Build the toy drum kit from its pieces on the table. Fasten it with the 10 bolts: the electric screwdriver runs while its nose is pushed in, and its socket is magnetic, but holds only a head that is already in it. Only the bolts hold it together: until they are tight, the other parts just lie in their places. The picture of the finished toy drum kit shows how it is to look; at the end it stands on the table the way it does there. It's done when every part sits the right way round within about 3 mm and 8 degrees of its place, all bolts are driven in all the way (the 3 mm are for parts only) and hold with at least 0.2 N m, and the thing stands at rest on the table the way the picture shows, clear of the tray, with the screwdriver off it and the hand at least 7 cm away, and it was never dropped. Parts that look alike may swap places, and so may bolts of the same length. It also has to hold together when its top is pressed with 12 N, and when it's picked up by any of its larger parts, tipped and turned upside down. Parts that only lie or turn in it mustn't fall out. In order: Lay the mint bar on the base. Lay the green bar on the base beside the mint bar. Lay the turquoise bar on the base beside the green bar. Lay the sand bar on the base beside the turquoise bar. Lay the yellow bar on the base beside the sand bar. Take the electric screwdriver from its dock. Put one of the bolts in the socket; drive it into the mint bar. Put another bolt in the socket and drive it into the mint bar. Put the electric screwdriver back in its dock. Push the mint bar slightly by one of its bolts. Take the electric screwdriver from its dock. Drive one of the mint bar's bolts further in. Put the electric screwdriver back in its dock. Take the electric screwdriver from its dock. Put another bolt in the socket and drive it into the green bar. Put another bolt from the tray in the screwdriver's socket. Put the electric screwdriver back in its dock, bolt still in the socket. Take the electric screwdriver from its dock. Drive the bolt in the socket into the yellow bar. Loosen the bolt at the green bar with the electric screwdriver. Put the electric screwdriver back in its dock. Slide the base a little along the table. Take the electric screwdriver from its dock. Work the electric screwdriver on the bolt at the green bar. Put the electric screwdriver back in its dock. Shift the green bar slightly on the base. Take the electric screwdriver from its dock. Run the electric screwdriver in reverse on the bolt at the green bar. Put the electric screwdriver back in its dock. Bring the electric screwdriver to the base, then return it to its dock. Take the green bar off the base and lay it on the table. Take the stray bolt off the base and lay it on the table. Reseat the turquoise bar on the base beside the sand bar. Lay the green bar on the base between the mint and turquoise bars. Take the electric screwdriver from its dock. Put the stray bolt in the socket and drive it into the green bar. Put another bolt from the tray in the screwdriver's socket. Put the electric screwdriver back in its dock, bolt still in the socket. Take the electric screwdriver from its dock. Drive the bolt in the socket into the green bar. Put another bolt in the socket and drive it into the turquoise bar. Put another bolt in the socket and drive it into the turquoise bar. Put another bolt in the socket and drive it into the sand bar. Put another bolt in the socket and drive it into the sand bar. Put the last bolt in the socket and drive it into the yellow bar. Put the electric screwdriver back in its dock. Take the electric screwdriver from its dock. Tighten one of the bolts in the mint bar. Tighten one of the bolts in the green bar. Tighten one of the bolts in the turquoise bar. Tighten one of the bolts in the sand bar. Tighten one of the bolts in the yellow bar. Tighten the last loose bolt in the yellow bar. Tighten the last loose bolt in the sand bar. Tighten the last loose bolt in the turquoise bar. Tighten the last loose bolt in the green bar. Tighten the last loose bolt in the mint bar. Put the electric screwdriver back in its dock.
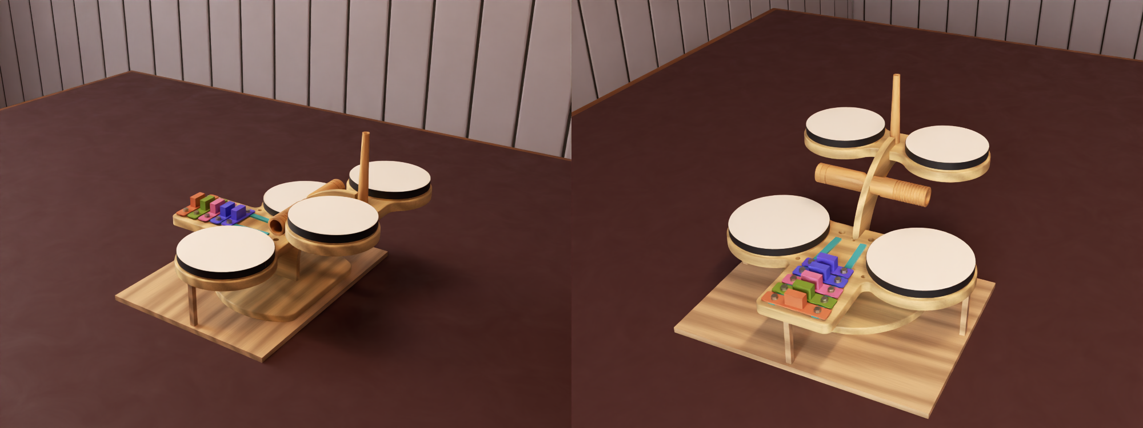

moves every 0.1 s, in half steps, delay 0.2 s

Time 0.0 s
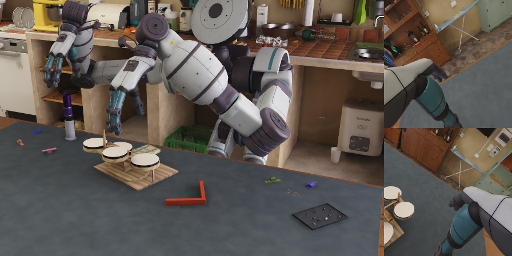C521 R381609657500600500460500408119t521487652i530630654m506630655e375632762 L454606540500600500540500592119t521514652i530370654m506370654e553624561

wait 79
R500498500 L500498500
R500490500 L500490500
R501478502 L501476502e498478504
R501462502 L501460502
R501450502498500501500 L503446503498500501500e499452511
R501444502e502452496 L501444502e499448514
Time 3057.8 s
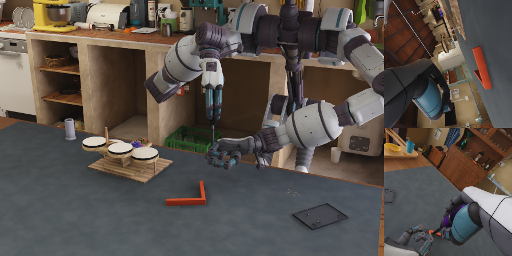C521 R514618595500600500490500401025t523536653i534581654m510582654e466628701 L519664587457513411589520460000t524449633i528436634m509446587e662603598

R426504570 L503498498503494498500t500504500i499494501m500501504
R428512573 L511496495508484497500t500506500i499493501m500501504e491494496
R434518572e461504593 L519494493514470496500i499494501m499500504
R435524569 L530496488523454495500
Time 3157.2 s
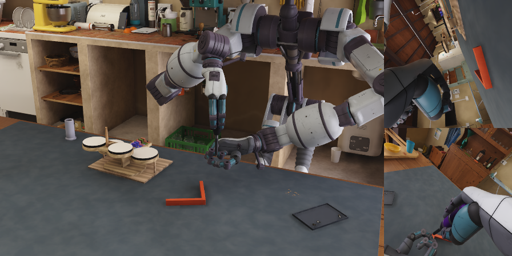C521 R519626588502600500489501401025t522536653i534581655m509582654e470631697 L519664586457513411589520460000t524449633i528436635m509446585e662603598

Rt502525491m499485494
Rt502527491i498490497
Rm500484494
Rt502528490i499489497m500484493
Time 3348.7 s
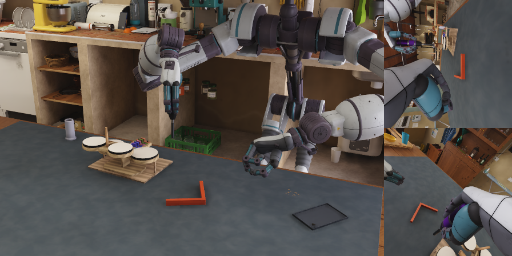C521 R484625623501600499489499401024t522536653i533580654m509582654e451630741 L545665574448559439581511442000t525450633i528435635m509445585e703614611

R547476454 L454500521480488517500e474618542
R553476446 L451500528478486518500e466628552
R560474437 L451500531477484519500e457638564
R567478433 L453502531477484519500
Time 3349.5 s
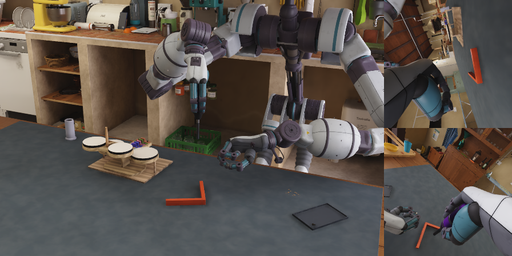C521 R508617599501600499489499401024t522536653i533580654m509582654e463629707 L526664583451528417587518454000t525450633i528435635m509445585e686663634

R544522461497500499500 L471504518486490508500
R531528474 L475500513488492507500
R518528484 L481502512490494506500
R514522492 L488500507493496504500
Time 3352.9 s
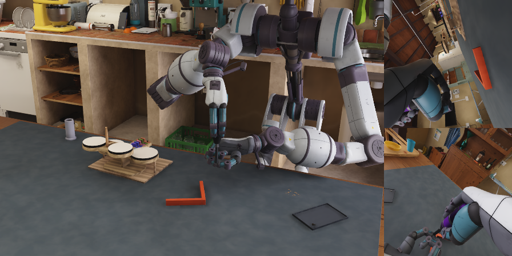C521 R520634589502600498489498401024t522537652i533580654m509582654e470636702 L519664587457513411589520460000t524450633i528435635m509445585e673681652

Lt500498499
hold
hold
hold
Lt500497499i501503499m500500499
Lm500500498
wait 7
R503504501
R503508501
R502512499
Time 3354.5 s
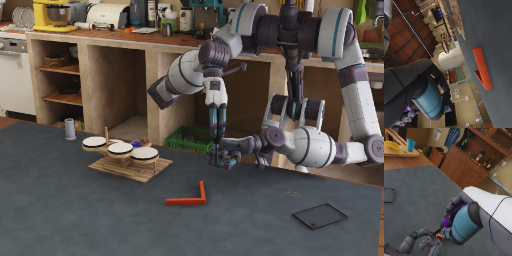C521 R520634588502600498489498401024t522537652i533580654m509582654e470636702 L519664587457513411589520460000t525450633i528435635m509445583e673681652

R502510499 L498494501499500498500
R500510500 L500494500497500495500
R500508500 L501494502494500490500
R500508500 L501496502493500485500t498496498i500502499
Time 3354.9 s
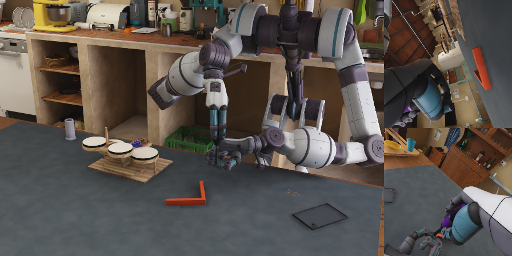C521 R520635588501600498489498401024t521537652i533580654m509582654e471637702 L519664587457513411590519460000t526451634i529435635m509445583e674680651

L502494499493500481500i500502499e510460444
L500496500492500479500t498496498
L500494500496500486500i500502499
L499494503504502502500
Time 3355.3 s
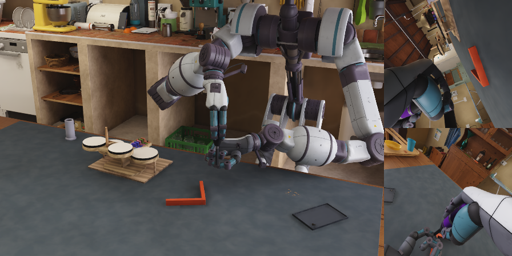C521 R520636588502600498489498401024t521537652i533580654m509582654e471637702 L519664587459513410591506459000t527450634i528436635m509445583e675674643

L501494502509502518500t498496498
L500496500512500528500
L500498500513500529500
L501498502510500524500
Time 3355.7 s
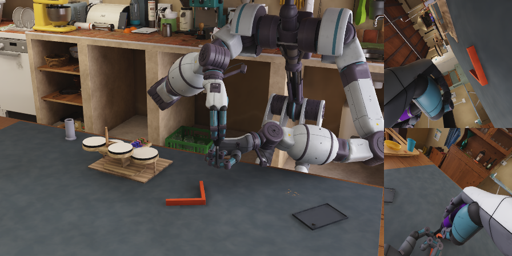C521 R520635588502600498490498401024t521537652i533580654m509582654e471637702 L519664587457513411590512459000t527450634i528436635m509445583e675678648

R499504503 L501496502505498516500
R499498503t503528490 L501496502501498502500
R498494504 L501496502497500492500
R498494501 L502498499495500489500
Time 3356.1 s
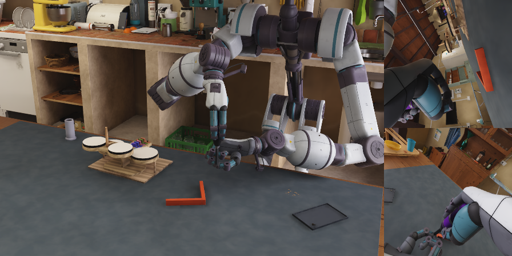C521 R520635588501600498490498401024t521537652i533580654m509582654e471637702 L518664587456513411588527460000t526450634i528436635m509445583e673683656

R498496501 L500500500496500490500
R498494501
R499490503
R501486502t502528491
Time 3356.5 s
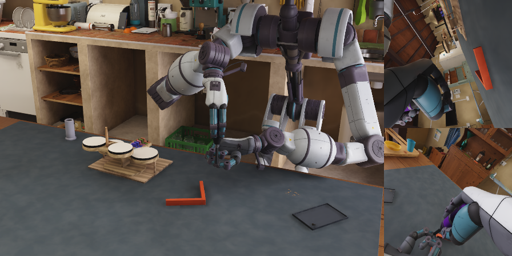C521 R520634588501600498489498401024t522537652i533580654m509582654e470637702 L519664587456513411589520459000t526449634i528436635m509445583e674680651

R501478502
R502468499t502527491
R500466500i498490497 Lt500498499i500501500
R500472500t502526491m500484494 L500502500m500500502
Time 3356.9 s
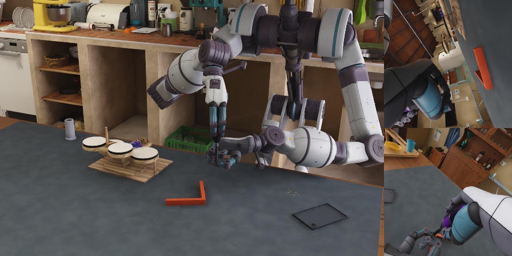C521 R520630589502600498489498401024t522536653i533580654m509582654e470635700 L519664587456513411589520459000t525449634i528436635m509445583e674680651

R498480501 Lt500497498m500500503
Lm500500503
Rt501526491 Lm500500503
R500498500
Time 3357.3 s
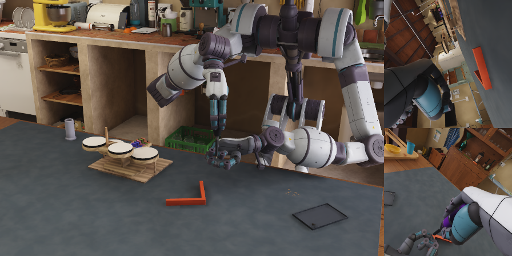C521 R520626589501600498489498401025t522536653i533580654m510582654e470633699 L519664587456513411589520459000t524449634i528436635m509446585e674680651

hold
hold
hold
hold
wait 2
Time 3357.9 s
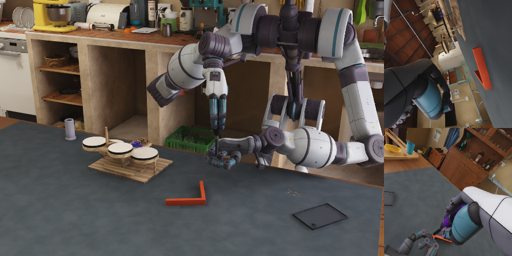C521 R520626589501600498489498401025t522536653i533580654m510582654e470633699 L519664587456513411589520459000t524449634i528436635m509446587e674680651

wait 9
Ri499491497
hold
hold
Rt502526491i498490497
hold
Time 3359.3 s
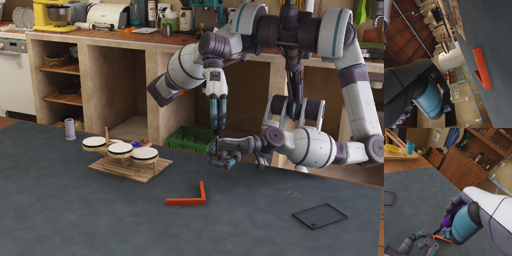C521 R520626589501600498489498401025t522536653i534580654m510583654e470633699 L519664587456513411589520459000t524449634i528436635m509446587e674680651

hold
hold
hold
hold
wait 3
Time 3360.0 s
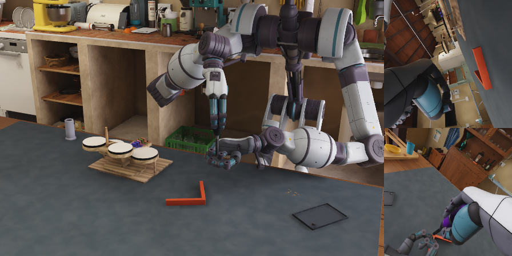C521 R520626589501600498489498401025t522536653i534580654m510583654e470633699 L519664587456513411589520459000t524449634i528436635m509446587e674680651

hold
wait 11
R498494501t502527491
R496484505
R487472513
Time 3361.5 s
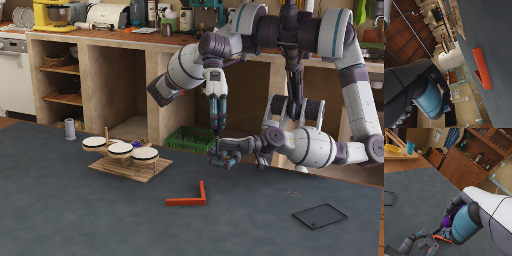C521 R520626589501600498489498401025t522536653i534580654m510583654e470633699 L519664587456513411589520459000t524449634i528436635m509446587e674680651

R477460524
R463456535
R450458548e463478539
R437472558 Lt500498498i500501499m500500501
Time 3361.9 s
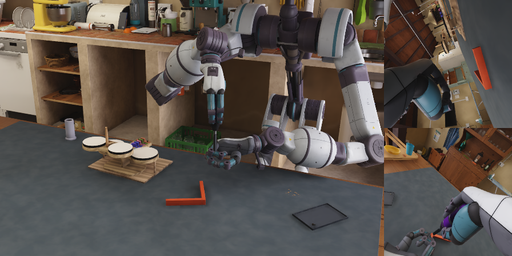C521 R516620592501600498489498401025t522537653i534580654m510583654e467630701 L519664587456513411589520459000t524449634i528436635m509446587e674680651

R434488564 L501498502t500502499i500497500m500500502
R432504568m498483493 L508498497503494498500t500507500i499492500m500500503
R426516570 L522496491511488495500t500509501i499490501
R422524572m499483493 L538496481519480493500t500507500m499500504
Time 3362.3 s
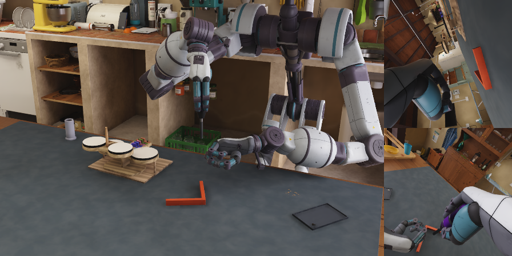C521 R503616604501600497489498401025t522537653i534580654m510583654e458629715 L519664587457514411589520460000t524450633i528434635m509446589e674680651

R422530572 L554494469527470490500
R423530569503500501500 L565494460535462488500
R424532571 L576496455542456488500
R426530570 L581498452546454490500
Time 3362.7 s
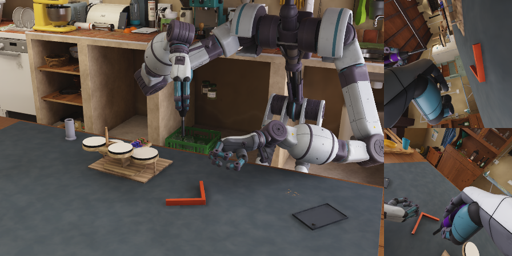C521 R487622619501600498490498401024t522536653i533580654m509582654e452631737 L528664582473530409596520478002t524458633i527425636m508446593e674680651

R427528569 L582500454545456493500e472498489
R427524569e483476609 L580500450546456498500
R426528567502500499500 L583504444546454502500
R425528565 L583510444545454505500
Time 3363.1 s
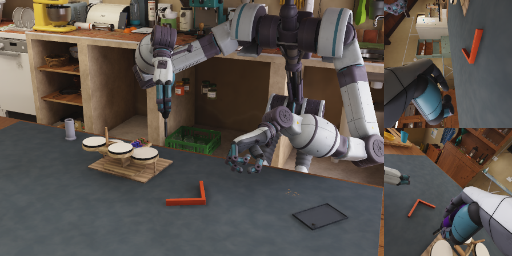C521 R472628634501600498490498401024t522537653i533580654m509582654e448628760 L546665572502558419598515513003t524458633i527425636m508446593e670680649

R424528564 L580516448542456507500
R424526564 L580520450540456511500
R425526565 L583528448540456515500
R434524560 L582534447538458519500
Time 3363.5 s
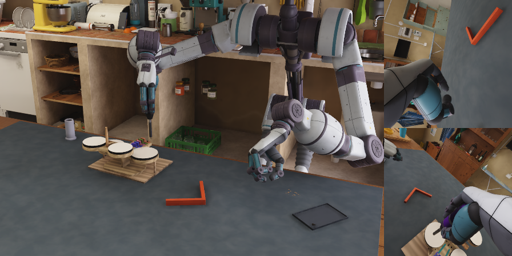C521 R456635647502600499490499401024t522537653i533580654m509582654e446621782 L564668562519581444588511546003t524458633i527425636m508446593e665680648

R447522552 L578540447534460521500
R463516539 L577544450531460523500
R478510525 L582548449529460524500
R488504515 L580548450527462525500
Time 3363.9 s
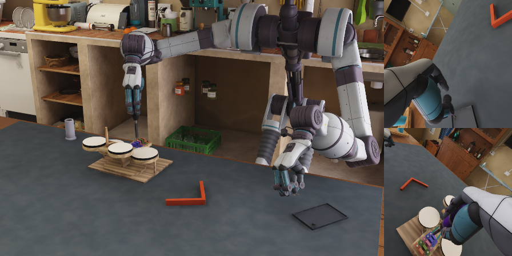C521 R442640660502600499490499401024t522537653i533580654m509582654e447610797 L582678551517596477567506574003t524458633i527425636m508446593e664681650

L570544457522466524500
L553536467516474518500
L537524480510482513500
L523514488507488507500
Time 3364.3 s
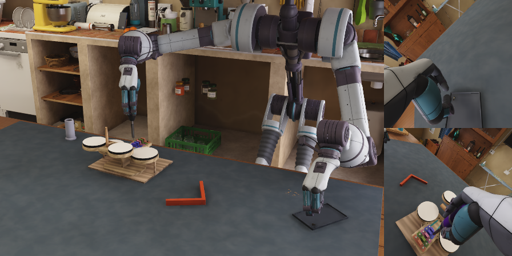C521 R441641662502600499490499401024t522537653i533580654m509582654e447608800 L595686544504600496548502588003t524458633i527425636m508446593e664683652

hold
hold
Ri499491498
hold
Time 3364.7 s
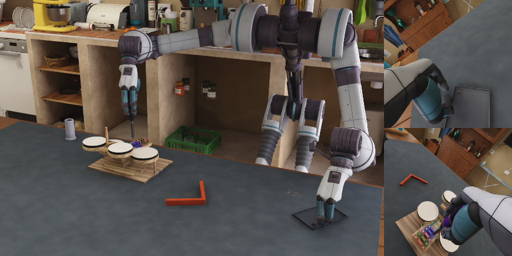C521 R441641662502600499490499401024t522537653i533580654m509582654e447608800 L599689542500600500541500591003t524458633i527425636m508446593e664683653

hold
Rt501526491
hold
Rt501525491m499484493
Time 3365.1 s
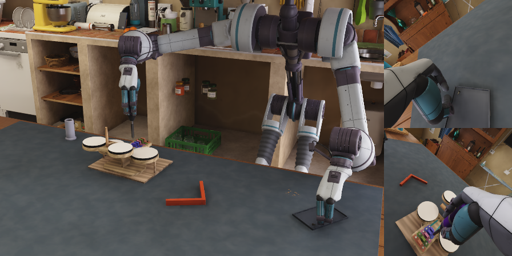C521 R441641662502600499490499401024t522537653i534580654m509582654e447608800 L599689542500600500542500591003t524458633i527425636m508446593e664683653

hold
Rt501525492
L502500499
hold
hold
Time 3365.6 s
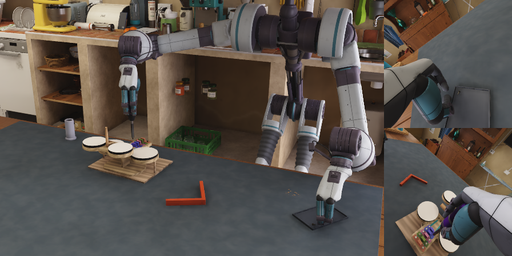C521 R441641662502600499490499401024t522537653i534580654m509582654e447608800 L599689542500600500542500591003t524458633i527425636m508446593e664683653

hold
hold
hold
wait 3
R498500501
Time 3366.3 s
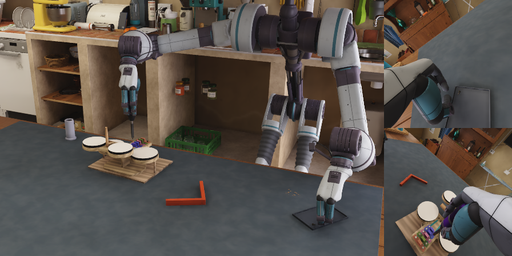C521 R441641662502600499490499401024t522536653i534580654m509582654e447608800 L599689542500600500542500591003t524458633i527425636m508446593e664683653

R497506502
R495512503
R493514504
R493512504
R496508505
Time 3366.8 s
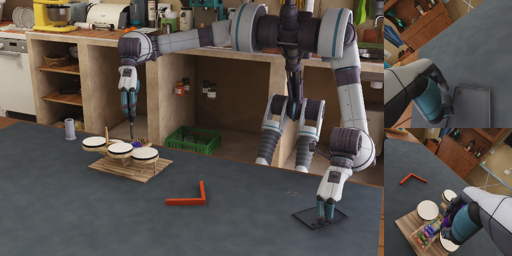C521 R440644662502600499490499401024t522536653i534580654m509582654e448608800 L599689542500600500542500591003t524458633i527425636m508446593e664683653

hold
hold
hold
R500498500
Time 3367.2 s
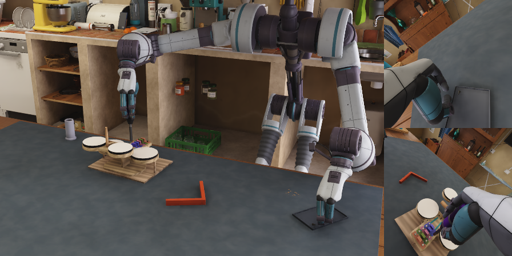C521 R439645663502600499490499401024t522536653i534580654m509582654e448608801 L599689542500600500542500591003t524458633i527425636m508446593e664683653

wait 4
R500498500
hold
R500500500
hold
hold
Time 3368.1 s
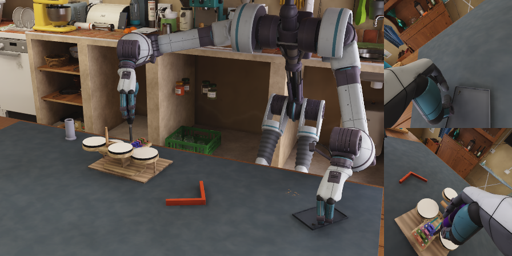C521 R439645663502600499490499401024t522536653i534580654m509582654e448608801 L599689542500600500542500591003t524458633i527425636m508446593e664683653

hold
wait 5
Rt500525492
hold
hold
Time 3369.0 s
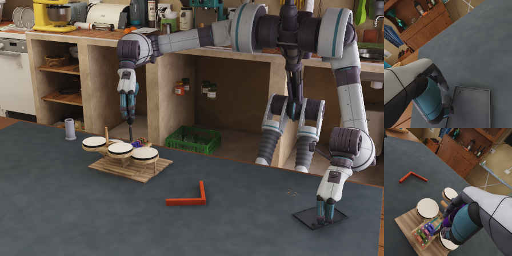C521 R439645663502600499490499401024t522536653i534580654m509582654e448608801 L599689542500600500542500591003t524458633i527425636m508446593e664683653

Re499492503
hold
R500498500
Rm500485494
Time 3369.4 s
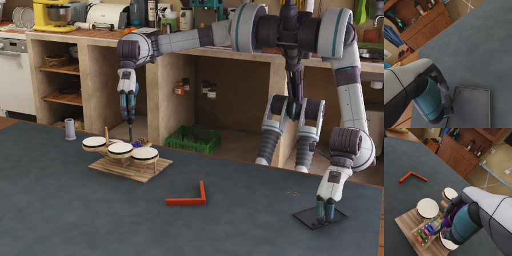C521 R439645663502600499490499401024t521536653i534580654m509582654e448607801 L599689542500600500542500591003t524458633i527425636m508446593e664683653

R500498500t501525492
R501498502498502501500
hold
hold
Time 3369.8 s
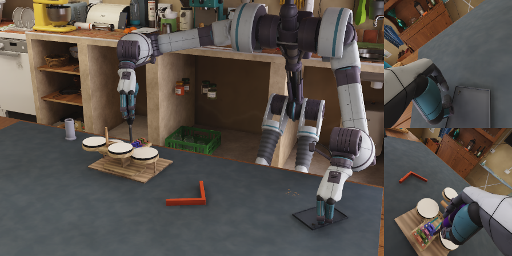C521 R439646663501600499489499401024t521536653i534580654m509582654e448607802 L599689542500600500542500591003t524458633i527425636m508446593e664683653

Ri498492498
hold
hold
R500498500
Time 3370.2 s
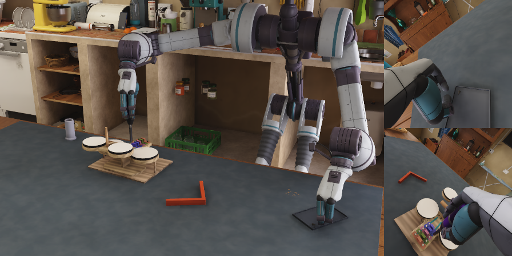C521 R439646663501600498489499401025t521536653i534580655m509582654e448607802 L599689542500600500542500591003t524458633i527425636m508446593e664683653

Rt502524492
hold
R502498499500498500500
R502500499
hold
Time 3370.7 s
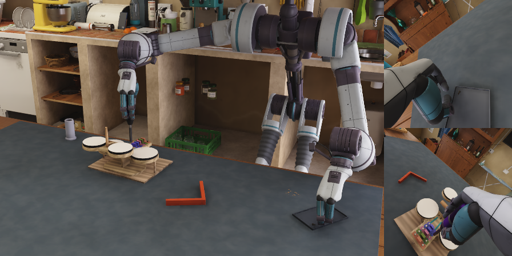C521 R439646663501600498489499401025t522536653i533580655m509582654e448607802 L599689542500600500542500591003t524458633i527425636m508446593e664683653

R500498500502500499500
R500498500
hold
hold
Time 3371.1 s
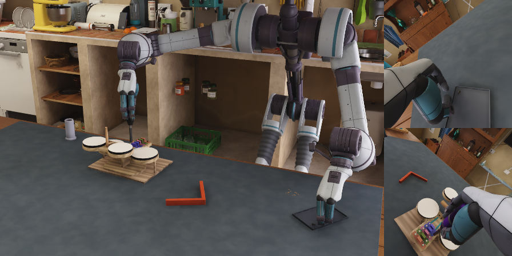C521 R439646663502600499490499401025t522536653i533580655m509582654e448608801 L599689542500600500542500591003t524458633i527425636m508446593e664683653

R501498502
hold
hold
hold
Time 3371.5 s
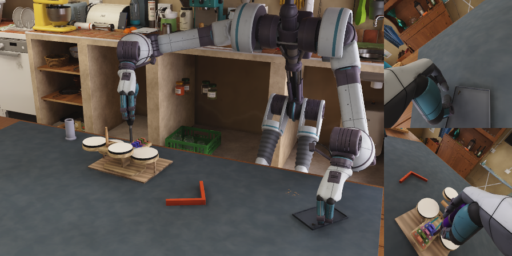C521 R439646663502600499490499401025t522536653i533580655m509582654e448608801 L599689542500600500542500591003t524458633i527425636m508446593e664683653

hold
Rt501525492
R500498500499500503500
hold
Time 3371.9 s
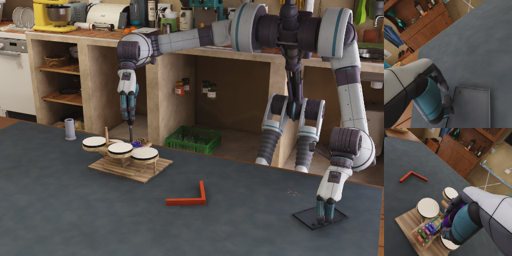C521 R439646663502600499490499401025t522536653i533580655m509582654e448608801 L599689542500600500542500591003t524458633i527425636m508446593e664683653

hold
R500500500
hold
hold
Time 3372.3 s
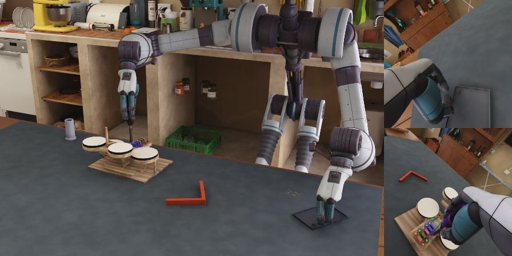C521 R439646663501600499490499401025t522536653i533580655m509582654e448607802 L599689542500600500542500591003t524458633i527425636m508446593e664683653

hold
hold
hold
hold
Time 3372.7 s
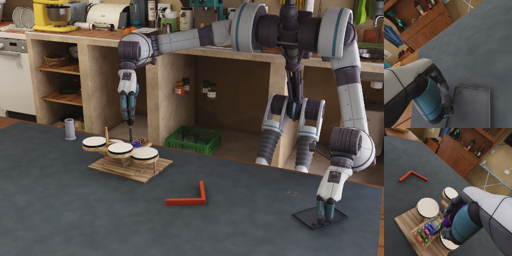C521 R439646663501600499490499401025t522536653i533580655m509582654e448607802 L599689542500600500542500591003t524458633i527425636m508446593e664683653

hold
hold
hold
hold
